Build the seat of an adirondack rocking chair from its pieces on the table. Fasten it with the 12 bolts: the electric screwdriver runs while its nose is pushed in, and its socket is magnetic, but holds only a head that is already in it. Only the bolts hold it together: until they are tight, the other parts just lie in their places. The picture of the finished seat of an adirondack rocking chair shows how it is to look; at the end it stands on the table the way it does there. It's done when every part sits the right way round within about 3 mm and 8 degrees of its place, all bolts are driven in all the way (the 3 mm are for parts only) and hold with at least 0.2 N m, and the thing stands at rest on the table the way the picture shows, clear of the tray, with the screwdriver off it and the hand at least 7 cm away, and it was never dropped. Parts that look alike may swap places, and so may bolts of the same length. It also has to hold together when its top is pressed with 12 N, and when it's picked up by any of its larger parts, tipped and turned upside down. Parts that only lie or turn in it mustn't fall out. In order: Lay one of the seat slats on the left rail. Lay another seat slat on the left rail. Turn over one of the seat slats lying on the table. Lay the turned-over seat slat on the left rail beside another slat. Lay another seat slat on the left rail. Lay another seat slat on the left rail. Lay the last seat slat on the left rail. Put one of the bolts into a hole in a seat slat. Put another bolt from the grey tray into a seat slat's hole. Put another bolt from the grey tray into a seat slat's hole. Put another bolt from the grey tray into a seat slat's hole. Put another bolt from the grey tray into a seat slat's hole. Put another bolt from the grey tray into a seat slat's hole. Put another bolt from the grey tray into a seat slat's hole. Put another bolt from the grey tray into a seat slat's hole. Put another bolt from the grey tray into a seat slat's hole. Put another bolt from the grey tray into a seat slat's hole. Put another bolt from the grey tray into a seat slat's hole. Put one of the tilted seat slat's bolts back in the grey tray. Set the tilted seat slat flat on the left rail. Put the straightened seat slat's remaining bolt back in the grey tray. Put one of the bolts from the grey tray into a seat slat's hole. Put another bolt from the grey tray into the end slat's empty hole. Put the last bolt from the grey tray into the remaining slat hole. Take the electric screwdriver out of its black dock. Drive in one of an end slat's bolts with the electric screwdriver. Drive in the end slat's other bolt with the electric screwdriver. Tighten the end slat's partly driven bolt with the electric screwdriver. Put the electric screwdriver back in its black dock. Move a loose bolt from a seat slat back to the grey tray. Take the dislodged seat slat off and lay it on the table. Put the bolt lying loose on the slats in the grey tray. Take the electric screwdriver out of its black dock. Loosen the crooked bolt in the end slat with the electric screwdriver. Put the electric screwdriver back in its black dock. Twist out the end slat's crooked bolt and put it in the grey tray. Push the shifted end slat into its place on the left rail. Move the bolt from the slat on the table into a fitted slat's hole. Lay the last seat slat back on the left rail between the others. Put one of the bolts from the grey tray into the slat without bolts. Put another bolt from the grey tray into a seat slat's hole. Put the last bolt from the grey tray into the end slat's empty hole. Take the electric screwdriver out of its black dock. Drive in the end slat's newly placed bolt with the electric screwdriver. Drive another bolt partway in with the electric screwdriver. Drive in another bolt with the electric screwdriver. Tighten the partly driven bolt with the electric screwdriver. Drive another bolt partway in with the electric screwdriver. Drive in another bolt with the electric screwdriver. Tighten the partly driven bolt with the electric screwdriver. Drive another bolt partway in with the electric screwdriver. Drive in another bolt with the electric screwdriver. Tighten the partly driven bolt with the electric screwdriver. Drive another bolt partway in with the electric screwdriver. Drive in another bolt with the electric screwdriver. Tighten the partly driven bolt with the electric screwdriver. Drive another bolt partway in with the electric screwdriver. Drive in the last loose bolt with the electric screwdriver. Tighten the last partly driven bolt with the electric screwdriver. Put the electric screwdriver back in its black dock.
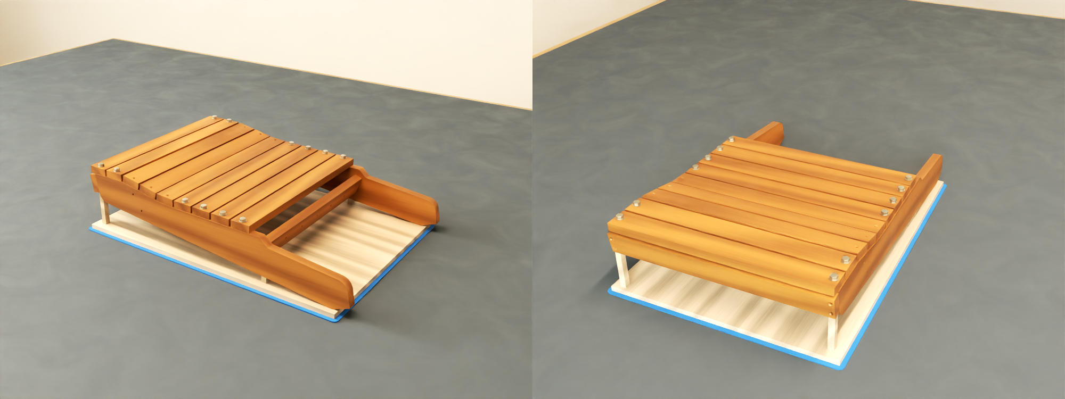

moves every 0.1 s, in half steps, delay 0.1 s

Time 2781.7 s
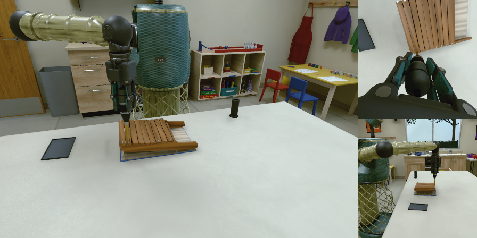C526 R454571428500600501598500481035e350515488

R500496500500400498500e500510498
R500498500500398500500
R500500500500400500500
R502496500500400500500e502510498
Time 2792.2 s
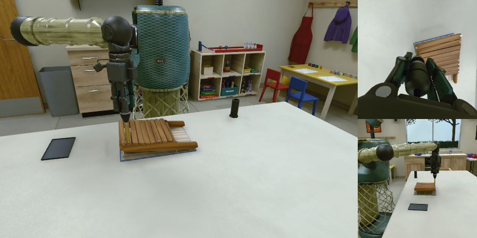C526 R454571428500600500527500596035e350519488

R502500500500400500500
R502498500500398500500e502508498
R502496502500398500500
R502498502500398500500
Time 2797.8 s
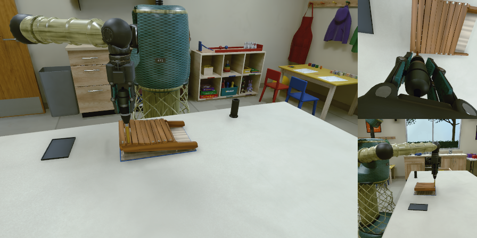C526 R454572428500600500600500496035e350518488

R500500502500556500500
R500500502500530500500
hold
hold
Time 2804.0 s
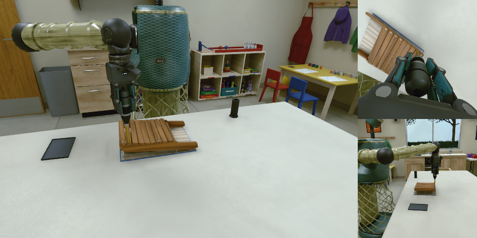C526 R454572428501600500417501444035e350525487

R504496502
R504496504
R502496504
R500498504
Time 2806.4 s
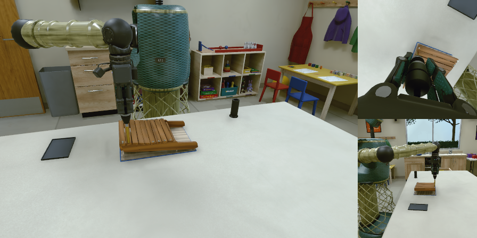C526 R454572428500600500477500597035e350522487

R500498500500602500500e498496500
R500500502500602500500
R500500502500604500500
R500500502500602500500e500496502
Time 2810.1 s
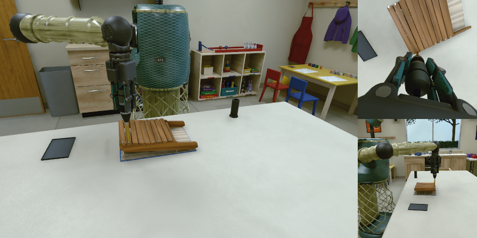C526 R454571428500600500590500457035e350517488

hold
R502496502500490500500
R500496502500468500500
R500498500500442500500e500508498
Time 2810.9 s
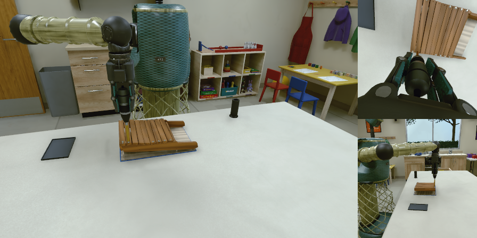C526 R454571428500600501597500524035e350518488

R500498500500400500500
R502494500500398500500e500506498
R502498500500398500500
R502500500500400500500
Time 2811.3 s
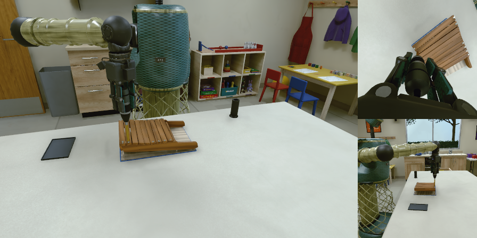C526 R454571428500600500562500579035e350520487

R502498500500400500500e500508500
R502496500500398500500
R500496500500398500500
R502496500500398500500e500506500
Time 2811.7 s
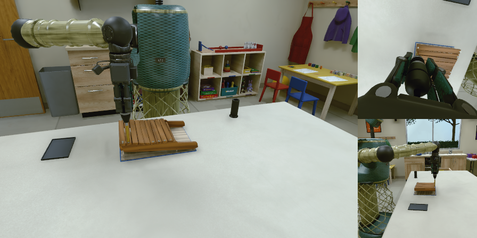C526 R454571428499600500491500600035e350522487

R502496502500398500500
R502498502502398500500
R502496500500398500500e500506498
R502498502500398500500
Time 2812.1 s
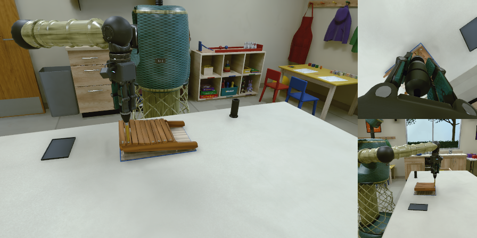C526 R454571427500600500419500558035e350522487

R500498502500398500500
R502498502500398500500e500510500
R502496500500400500500
R502498502500410500500
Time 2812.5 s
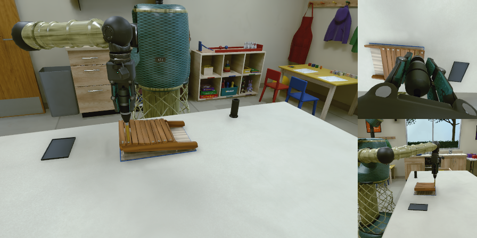C526 R455571428500600500401500486035e350524487

R500496502500432500500
R500498502500456500500
R500500502500480500500
hold
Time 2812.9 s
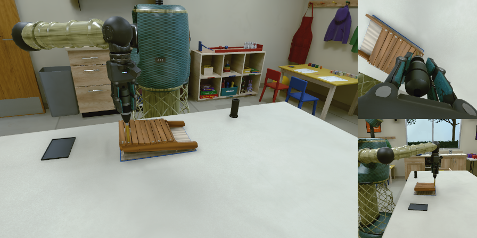C526 R455571428500600500417500444035e350524487

R502500500
R502500502
R500500504
R498498502
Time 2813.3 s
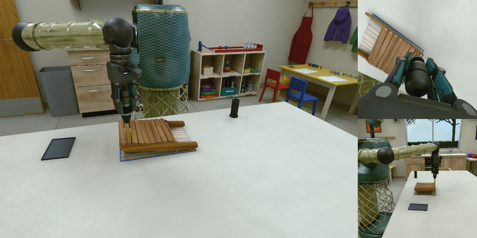C526 R455572428500600500417500444035e350525487

R498498500
R500496498
R502496498
R504496498
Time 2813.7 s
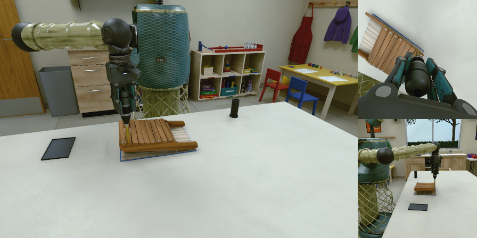C526 R454572428501600500417501444035e350525487

R504496500
R504496502e502506498
R502496504
hold
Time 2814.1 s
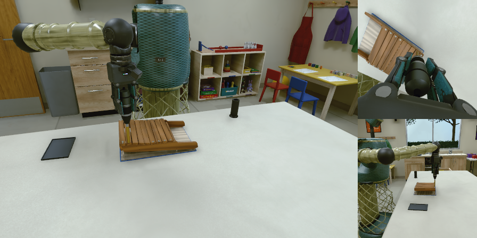C526 R455572428500600500417500444035e351525487

R500496504
R498498502
hold
R498498500
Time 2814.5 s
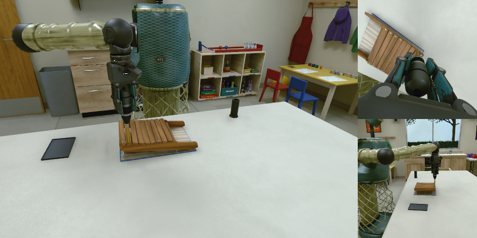C526 R455572428500600500417500444035e350526487

R502498500
hold
hold
R500500502500510500500
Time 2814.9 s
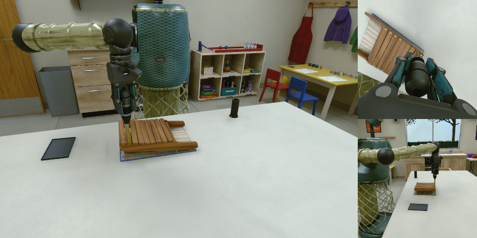C526 R455572428500600500417500444035e350526487

R500500500500532500500
R500500500500558500500
R500500500500582500500e502500500
R500500500500596500500
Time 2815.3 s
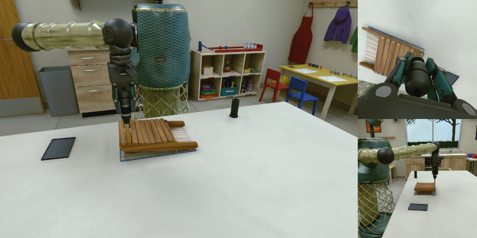C526 R455572428500600500406500465035e350525487

R500500500500602500500
R500498500500602500500e502496498
R502500500500600502500
R500500500500600500500
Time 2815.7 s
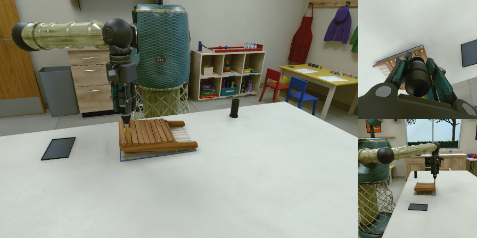C526 R454572428500600500411500546035e350524487

R500500500500602500500e498498502
R498500500500602500500
R500500500500604500500
R500498502500604500500e500496500
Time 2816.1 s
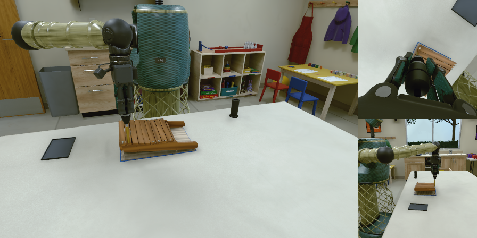C526 R454573428500600500459500591035e350523487

R500500502500602502500
R500500502500602500500
R500500502500602500500e498496502
R500500502500600500500
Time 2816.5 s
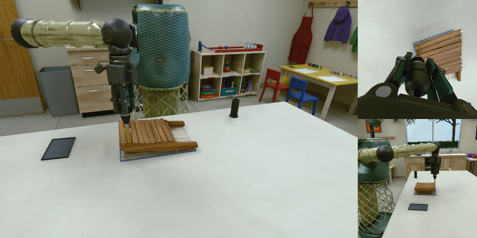C526 R454572428500600500543500590035e350521487

R500500502500602500500
R502500502500602500500e500496500
R502500502500602502500
R502500500500602502500
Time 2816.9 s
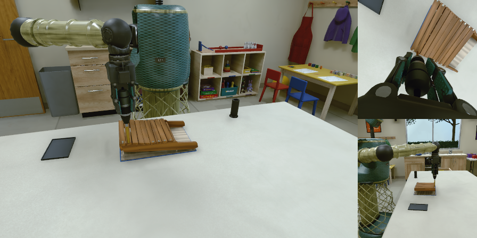C526 R454572428500600500590500545035e350520488

R500500500500602500500e500496500
R500500502500590500500
R500500502500570500500
R502500502500544500500
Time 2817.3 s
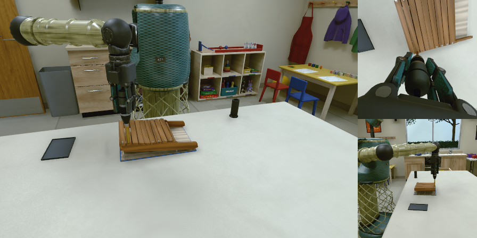C526 R454572428500600500596500473035e350519488

R502500500500520502500
hold
R500500500
hold
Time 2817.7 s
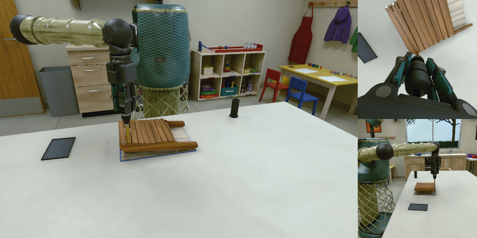C526 R454572428500600500589500454035e350518488

hold
hold
hold
hold
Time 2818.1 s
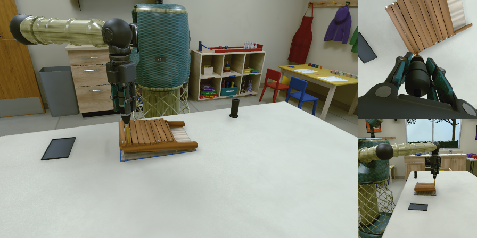C526 R454572428500600500589500454035e350518488

hold
hold
hold
hold
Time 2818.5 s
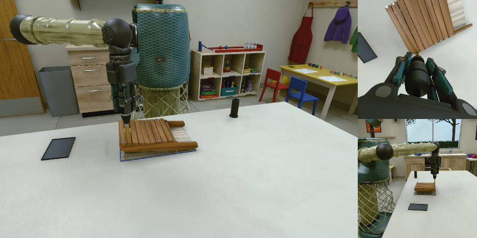C526 R454572428500600500589500454035e350518488

hold
hold
hold
R500498500500498500500
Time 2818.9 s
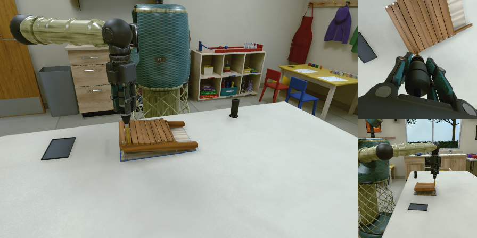C526 R454572428500600500589500454035e350518488

R500496500500494500500
R500492502
R502488502
R502486502
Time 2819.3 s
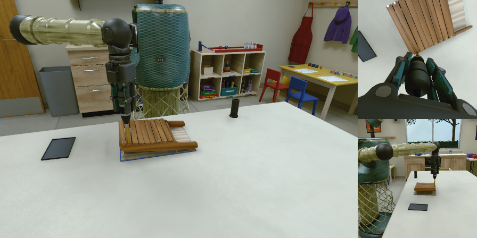C526 R454572428500600500590500456035e350518488

hold
hold
hold
hold
hold
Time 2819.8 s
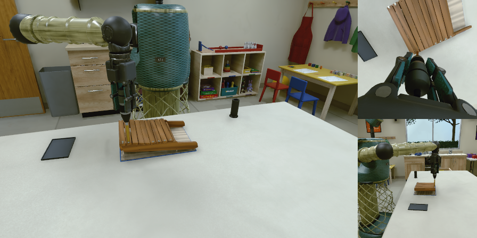C526 R454571428500600500590500456035e350517488

R500496500500486500500
R500496500500466500500e500508500
R500496500500440500500
R500498500500416500500
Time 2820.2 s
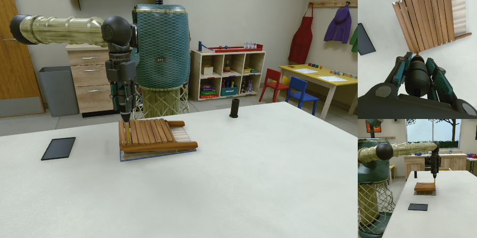C526 R454571428500600500596500473035e350518488

R500496500500402500500e500506498
R502498502500400500500
R502498500500398500500
R500498500500398500500e502510498
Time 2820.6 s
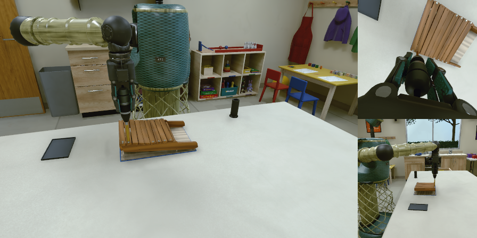C526 R454571428500600500591500543035e350519488

R500496500500398500500
R500498500500400500500
R502498500500400500500e502508498
R502496500500400500500
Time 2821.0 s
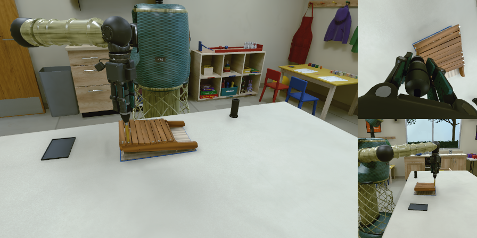C526 R454571428500600500536500593035e350521487

R502498500500398500500
R500498500500398500500e502508500
R502496500500398500500
R502496500500400500500
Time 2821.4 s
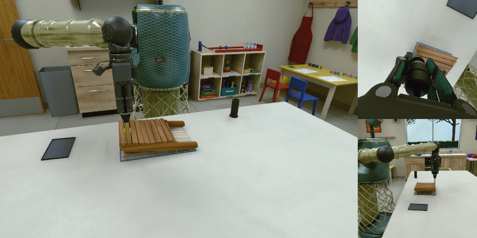C526 R454571428500600500461500592035e350522487

R502494500500400500500e502504498
R502498502500398500500
R502500502500398500500
R502498502500398500500e502506498
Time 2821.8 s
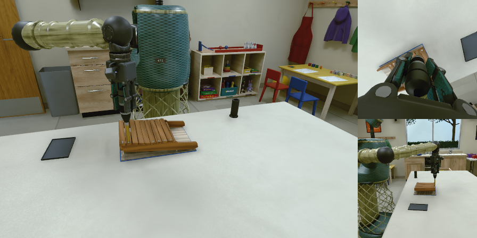C526 R454571427500600500413500549035e350524487

R502496502500398500500
R502496502500400500500
R500498502500412502500e500506500
R500496502500432500500
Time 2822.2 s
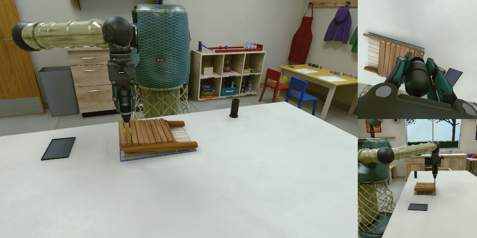C526 R455571428500600500405500467035e350524487

R502498502500458500500
R502500500
R502502500
R500502500500500500500
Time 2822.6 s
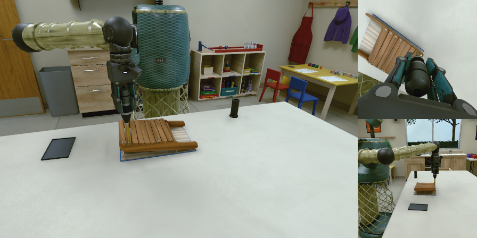C526 R455571428500600500417500444035e351525487

R498500502
R498500504
hold
R498498500
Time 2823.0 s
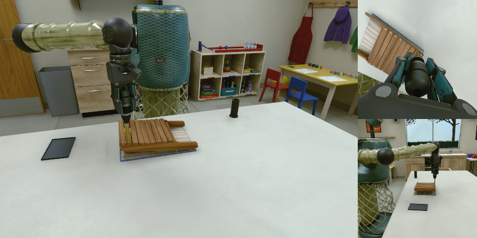C526 R455572428500600500417500444035e350526487

R500496498
R502496498
R504496498
R506496500
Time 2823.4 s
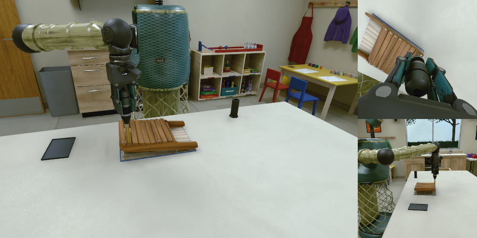C526 R455572427500600500417500444035e350526487

R504496502
R502496504
R500496504
R498496504
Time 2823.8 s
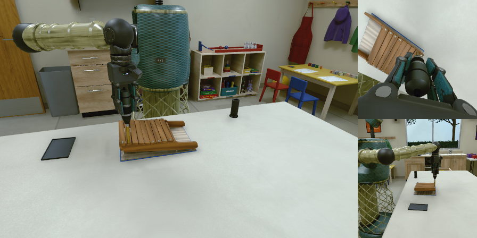C526 R455572428500600500417500444035e351526487

R498498502
R498498500
hold
R502498500
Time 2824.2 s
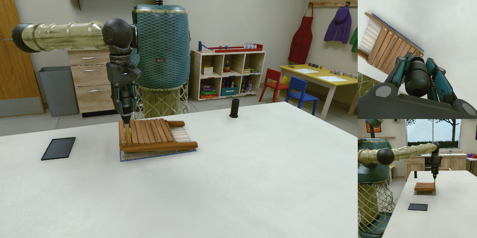C526 R454572428501600500417500444035e350526487

hold
hold
R500500500500512500500
R500500500500534500500
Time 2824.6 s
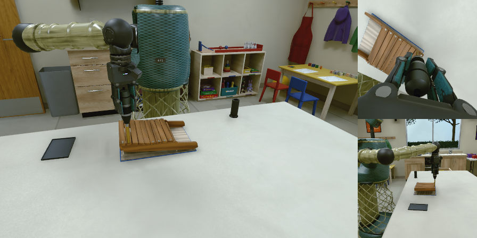C526 R455572428500600500417500444035e350526487

R500500500500560500500e500502500
R500500500500584502500
R500500500500598502500
R500500500500602500500e500498500
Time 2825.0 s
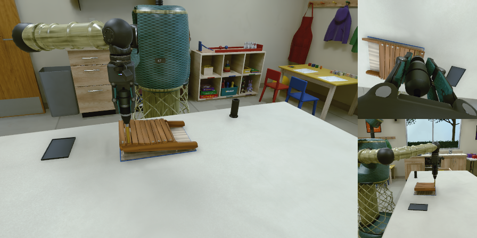C526 R455572428500600500400500493035e350525487

R500500500500602500500
R500500500500602500500
R500500500500602502500e500498500
R500500500500602502500
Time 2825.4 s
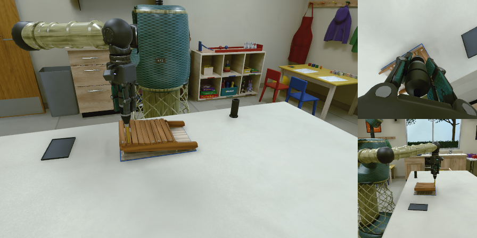C526 R454572428500600500423500564035e350524487

R500500500500602500500
R498500500500602500500e498498502
R498500502500602500500
R500500502500604502500
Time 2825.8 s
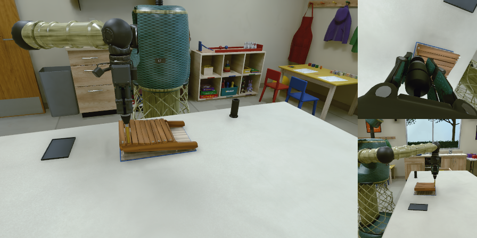C526 R454573428500600500488500599035e350523487

R500498502500602502500e500496500
R500500502500602502500
R500500500500602500500
R500500502500602500500e500494500
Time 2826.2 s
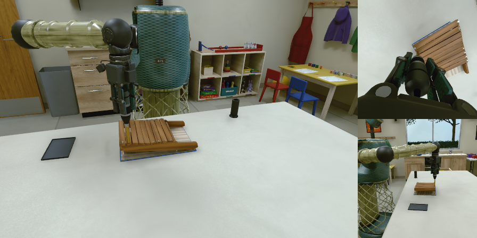C526 R454572428500600500553500585035e350522487

R500500502500602502500
R500500502500602502500e500496500
R502500502500602502500
R502500502500602502500
